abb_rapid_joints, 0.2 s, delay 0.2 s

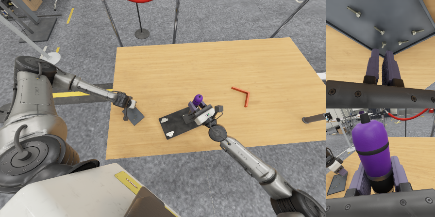R joints 55 37 -86 111 -65 -11 -57, 483 28 1015, 42 91 1, 91 -42 0, 36. L joints 67 72 -120 119 33 -52 96, 338 391 792, 24 9 -97, -36 93 0, 10. Torso joints 389. Base. Head 34 68. Camera 207 31 1512, 30 20 -93, 56 -83 0
T_ROB_R: MoveAbsJ [54.5,36.6,-85.8,110.8,-64.9,-11.5,-57.5], vmax, fine, tool0;
T_ROB_R: g_MoveTo 35.8;
T_ROB_L: MoveAbsJ [67.4,71.7,-120.1,119.0,32.7,-51.7,96.3], vmax, fine, tool0;
T_ROB_L: g_MoveTo 10.0;
Set_torso [388.6];
Set_base [0.0,0.0,0.0];
Set_head [33.9,68.5];

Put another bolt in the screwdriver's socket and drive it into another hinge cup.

T_ROB_R: MoveAbsJ [62.6,26.0,-92.8,108.1,-57.0,-11.8,-60.8], vmax, fine, tool0;
T_ROB_R: g_MoveTo 0.4;
Set_base [-0.1,0.0,0.0];
